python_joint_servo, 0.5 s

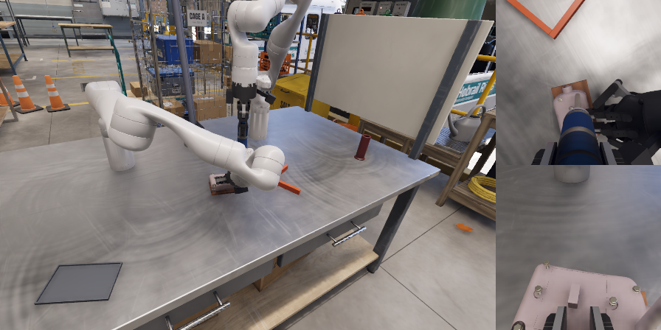R joints 4 85 -66 52 26 102 122, 419 -35 61, -79 10 -61, 13 99 1, 19. L joints 12 33 -49 86 26 72 56, 412 15 240, 1 0 -100, 87 -50 1, 33. Camera 1053 -381 554, -71 47 -52, 52 85 6
right.servo_j([0.070, 1.485, -1.144, 0.914, 0.451, 1.789, 2.126])
right.gripper.move(0.019)
left.servo_j([0.214, 0.584, -0.854, 1.496, 0.455, 1.262, 0.971])
left.gripper.move(0.033)

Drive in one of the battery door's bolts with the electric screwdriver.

right.servo_j([0.068, 1.492, -1.137, 0.924, 0.461, 1.772, 2.127])
left.servo_j([0.226, 0.568, -0.860, 1.458, 0.440, 1.311, 0.974])
left.gripper.move(0.020)
